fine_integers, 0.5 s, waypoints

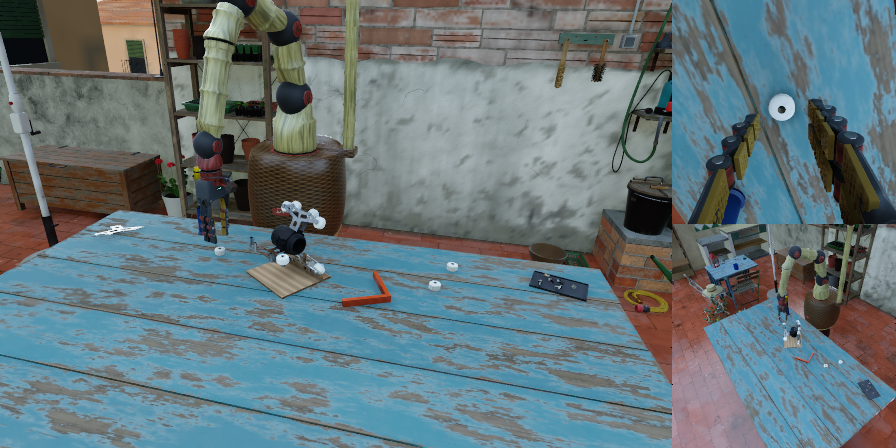R 436 -121 78, 0 1 -100, 96 -28 0, 50. Base. Camera 1550 519 664, -89 -21 -41, -24 97 2
43580,-12144,7773,-25023,-18850,-90,5004,0,0,0

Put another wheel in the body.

43262,-12062,2163,-25090,-18924,69,5061,0,-1,0
